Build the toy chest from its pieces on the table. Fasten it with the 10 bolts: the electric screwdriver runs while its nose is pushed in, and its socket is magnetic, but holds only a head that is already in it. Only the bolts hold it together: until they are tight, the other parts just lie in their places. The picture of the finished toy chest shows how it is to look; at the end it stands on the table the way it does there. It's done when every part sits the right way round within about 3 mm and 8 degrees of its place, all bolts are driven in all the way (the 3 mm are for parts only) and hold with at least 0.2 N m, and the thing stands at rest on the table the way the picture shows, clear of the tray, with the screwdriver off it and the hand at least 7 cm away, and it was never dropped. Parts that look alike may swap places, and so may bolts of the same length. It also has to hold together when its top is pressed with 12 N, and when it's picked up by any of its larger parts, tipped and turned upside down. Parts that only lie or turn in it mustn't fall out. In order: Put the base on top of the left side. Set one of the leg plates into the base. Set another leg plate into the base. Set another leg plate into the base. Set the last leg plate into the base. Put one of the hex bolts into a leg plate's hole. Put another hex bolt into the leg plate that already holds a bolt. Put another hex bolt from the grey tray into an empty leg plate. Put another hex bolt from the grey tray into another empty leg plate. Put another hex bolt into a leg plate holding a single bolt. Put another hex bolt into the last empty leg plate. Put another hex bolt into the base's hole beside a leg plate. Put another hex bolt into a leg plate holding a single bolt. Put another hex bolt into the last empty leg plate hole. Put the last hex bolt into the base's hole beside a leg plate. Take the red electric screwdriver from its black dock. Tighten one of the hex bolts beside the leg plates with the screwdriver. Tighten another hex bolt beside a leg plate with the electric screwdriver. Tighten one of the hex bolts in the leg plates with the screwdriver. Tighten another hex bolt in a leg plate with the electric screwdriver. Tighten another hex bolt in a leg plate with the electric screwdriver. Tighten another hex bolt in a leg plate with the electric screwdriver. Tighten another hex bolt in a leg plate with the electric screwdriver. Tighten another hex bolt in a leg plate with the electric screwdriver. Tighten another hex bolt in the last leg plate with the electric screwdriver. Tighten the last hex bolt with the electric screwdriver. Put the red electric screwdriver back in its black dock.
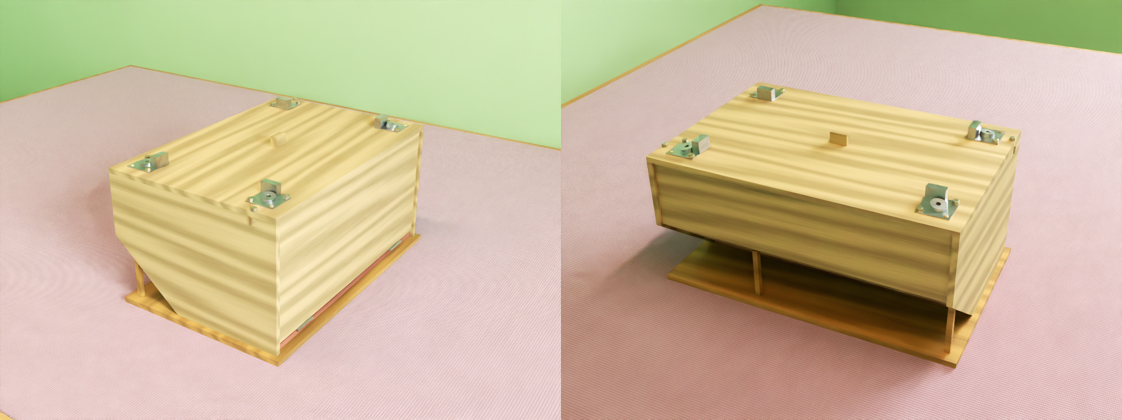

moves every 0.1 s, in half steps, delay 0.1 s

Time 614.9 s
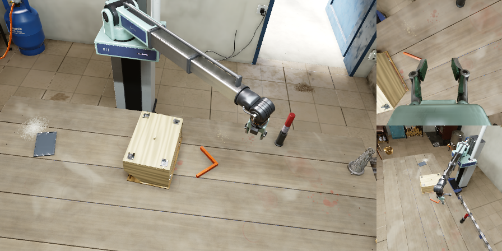C549 R594768475512596526588502452056e569715474

R605500585483502507500
R608500585481502508500
R609502584481504508500
R609504584483504510500
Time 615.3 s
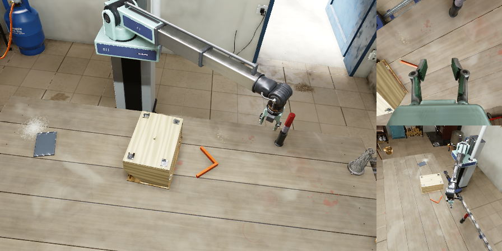C549 R612768489507599516587501451056e587713492

R608508582484504509500
R608510585484502509500
R608514585483502507500
R608518585483502507500
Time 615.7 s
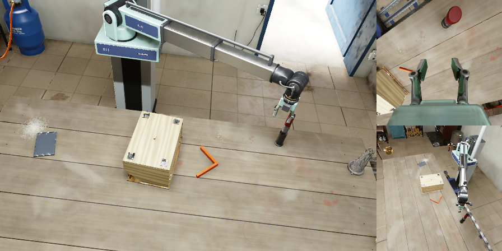C549 R631769503502600506586501449056e607713509

R596536576487502507500
R578560565491502504500
R551580544
R525592524
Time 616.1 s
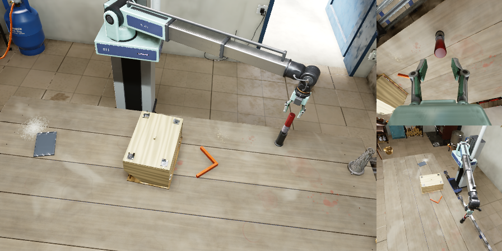C549 R646776515498600498586501448056e625717525

R510582510
R501566502
R500544500
R500530500
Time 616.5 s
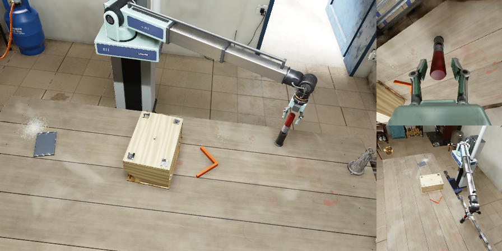C549 R649790517498600498585500448056e628732528

R499518498
R500512500
hold
hold
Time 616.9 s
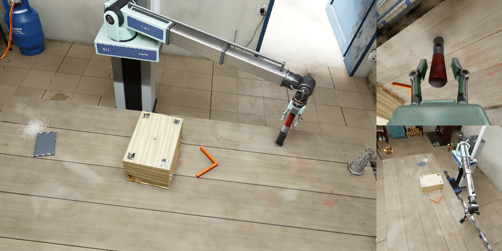C549 R649793517498600498586500448056e628734528

R500500500
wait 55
R498500501
R497500502
R497500502502498499460
R498500501502498499460
R498500501500500500460
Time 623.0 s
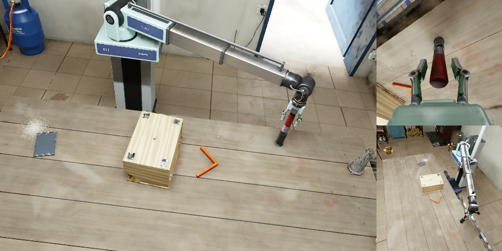C549 R648793517499600498586500449056e627734528

R500500500500500500460
R500500500501500502490
R499500498501500502490
R500500500501500502490
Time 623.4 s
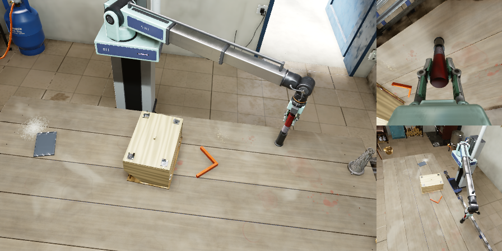C549 R648793517499600499586500449031e627734528

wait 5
R498500501500500500500
hold
hold
hold
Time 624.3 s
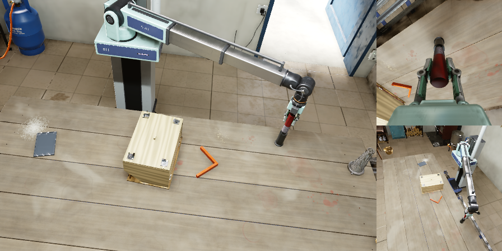C549 R648793517499600498586500449031e627734528

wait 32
R499486498
R499464498
R498428501
R498396504
R494378502
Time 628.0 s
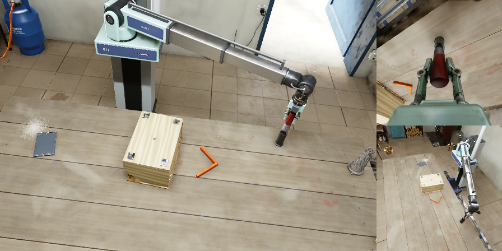C549 R648786517498600499586501449031e627726528

R486372498
R462386481
R432410463
R405432450
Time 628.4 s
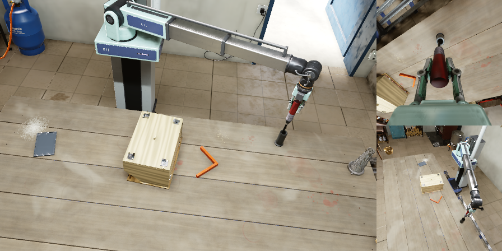C549 R646768517499600499586500449031e625712528

R390450446
R384458445
R382466444
R381470440
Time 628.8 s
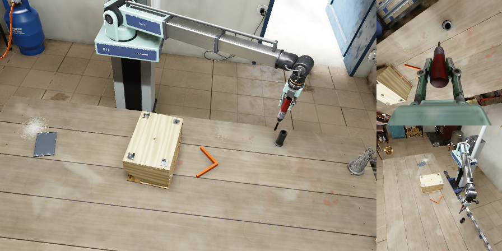C549 R626757507499600499586500449031e604702519

R381474440
R381476440
R381478440
R381480440
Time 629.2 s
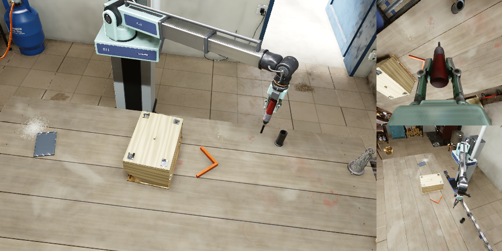C549 R608754498499600499586500449031e590699512

R381480440
R381482440
R383484439
R381484440
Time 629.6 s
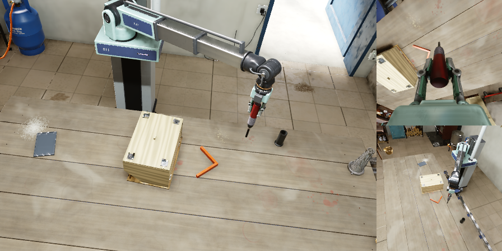C549 R586750487499600499586500449031e566696502

R379484441
R377484441
R377488438
R380490438
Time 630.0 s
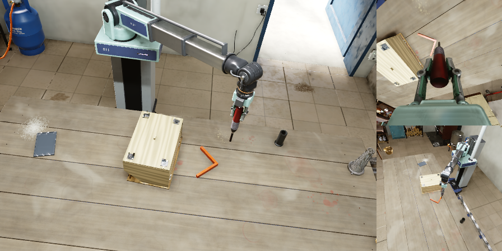C549 R568748478499600499586501449031e552695496

R381490440
R379488441
R377488438
R376490436
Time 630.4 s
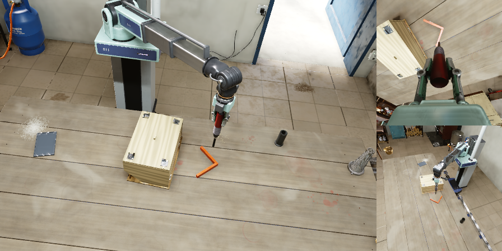C549 R545747467499600499586501449031e529693485

R379494437
R381494437
R383494439
R381496440
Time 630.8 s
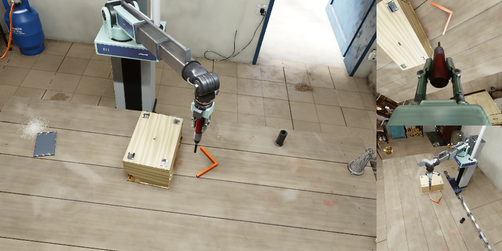C549 R526746458499600499586501449031e516693478

R379500441
R388506447
R403510454
R427512466
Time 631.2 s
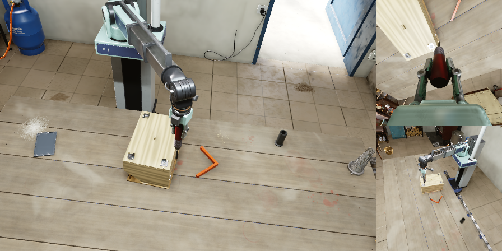C549 R506746448499600499586501449031e498693470

R451516476
R473516487
R488516494
R496512498
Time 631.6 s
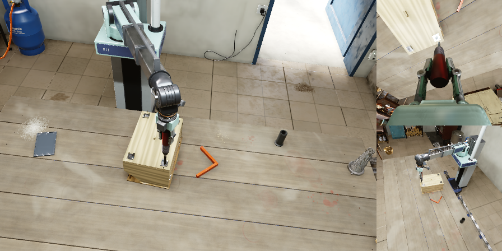C549 R496749443499600499586501449031e489695465

R498510501
hold
hold
hold
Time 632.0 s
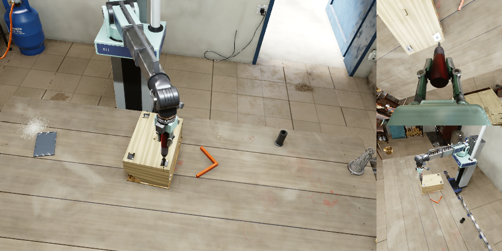C549 R495751443498600499586501449031e488697465

hold
hold
hold
hold
hold
hold
hold
R500498500
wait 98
R500500500
R502504499
R502508496
R502508496
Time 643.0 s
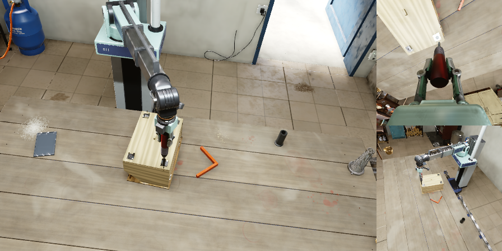C549 R496752443498600499586501449031e488698465

R500508497
hold
R500502500
R500502500
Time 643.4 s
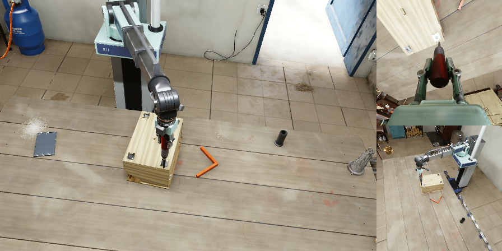C549 R496753442498600499586501449031e489699465

R500504500
R500506500
R500508500500500500500
R502512499
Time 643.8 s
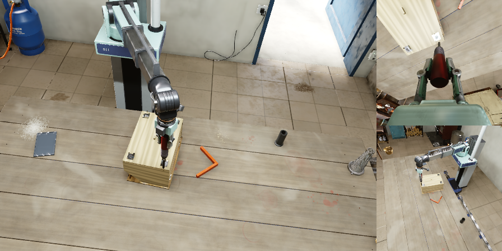C549 R496754442498600498586501449031e489700465

R503516500
R503516500
R503514500
hold
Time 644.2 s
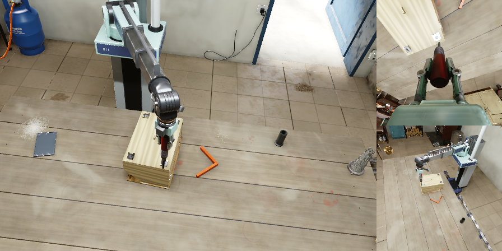C549 R496755442497600498586502449031e489701465

hold
R502512499
hold
hold
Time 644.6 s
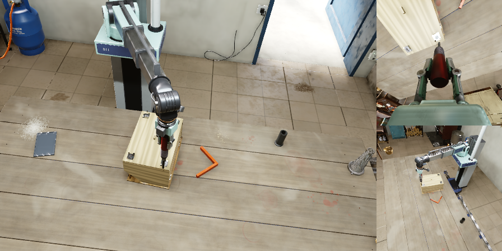C549 R496755442497600498586502449031e489701465

R502514499
hold
hold
hold
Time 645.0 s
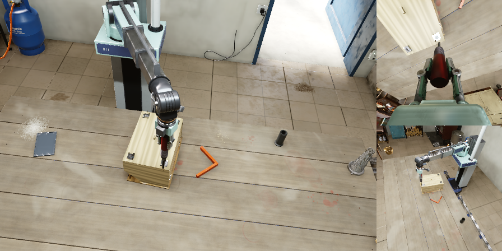C549 R496755442497600498586502449031e489701465

hold
hold
R502516499
hold
hold
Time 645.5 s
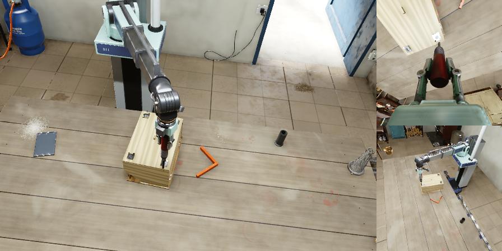C549 R496755442497600498586502449031e489701465

R502500499502500499500
hold
hold
hold
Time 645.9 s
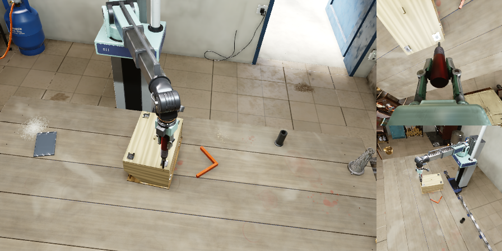C549 R496754442497600499586502449031e489700465

hold
hold
hold
hold
hold
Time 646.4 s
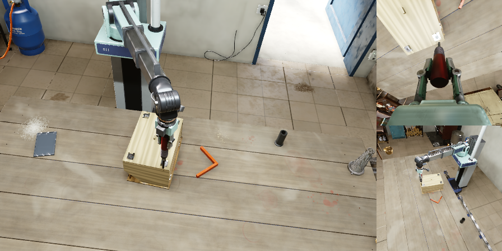C549 R496754442497600499586502449031e489700465

hold
hold
hold
hold
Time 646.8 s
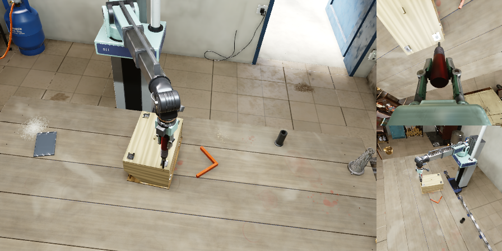C549 R496754442497600499586502449031e489700465

hold
hold
hold
hold
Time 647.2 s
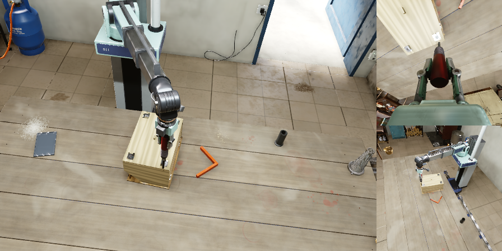C549 R496754442497600499586502449031e489700465

hold
hold
hold
hold
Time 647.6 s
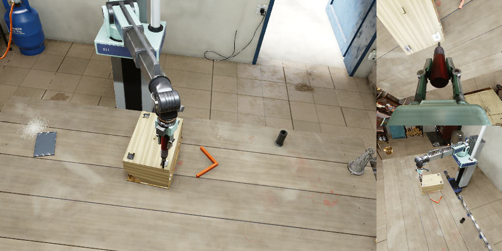C549 R496754442497600499586502449031e489700465

hold
hold
hold
hold
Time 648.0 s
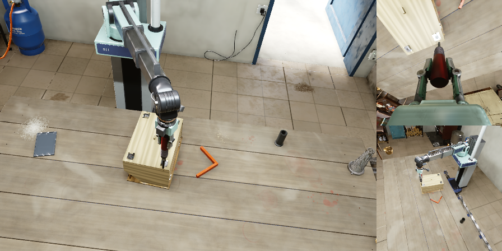C549 R496754442497600499586502449031e489700465

hold
hold
hold
hold
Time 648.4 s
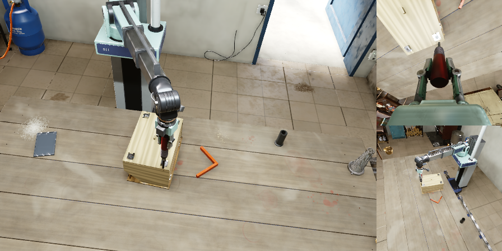C549 R496754442497600499586502449031e489700465

hold
hold
hold
hold
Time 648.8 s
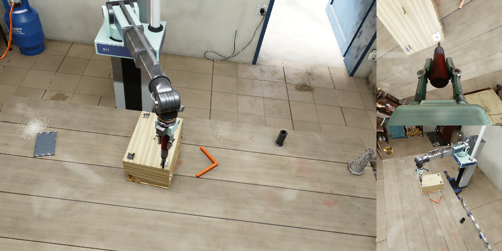C549 R496754442497600499586502449031e489700465

hold
hold
hold
hold
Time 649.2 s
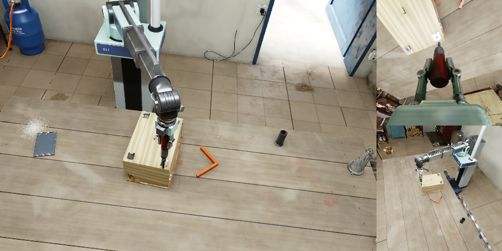C549 R496754442497600499586502449031e489700465

hold
hold
hold
hold
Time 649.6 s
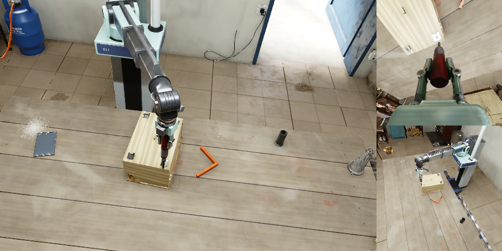C549 R496754442497600499586502449031e489700465

hold
hold
hold
hold
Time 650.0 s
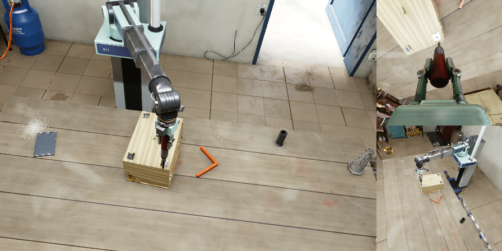C549 R496754442497600499586502449031e489700465

hold
hold
hold
hold
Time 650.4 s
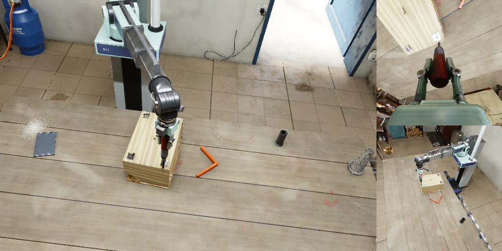C549 R496754442497600499586502449031e489700465

hold
hold
hold
hold
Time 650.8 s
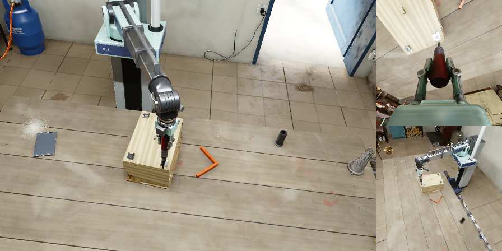C549 R496754442497600499586502449031e489700465

hold
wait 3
R501502502500500497500
R500498500
R498496501
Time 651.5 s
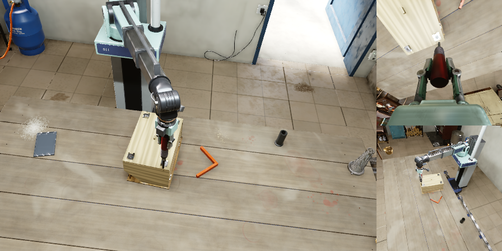C549 R496754442497600498586502449031e489700465

R500496500
R500492500
R500490500
R500488503
